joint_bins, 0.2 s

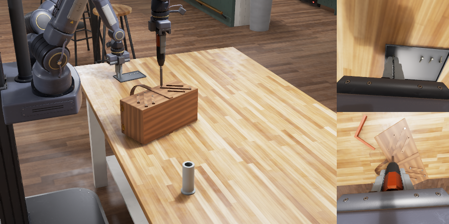R joints -17 29 -6 90 -18 67 20, 489 -159 1080, 0 0 -100, 0 -100 0, 32. L joints 20 54 -13 96 -19 23 -88, 441 377 776, 1 0 -100, 98 19 1, 2. Torso joints 581. Base. Camera -83 -1859 1673, 30 85 -44, 94 -34 -1

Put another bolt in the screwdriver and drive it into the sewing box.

128 129 128 128 128 127 128 2 126 119 127 134 147 129 126 1 128 128 128 128
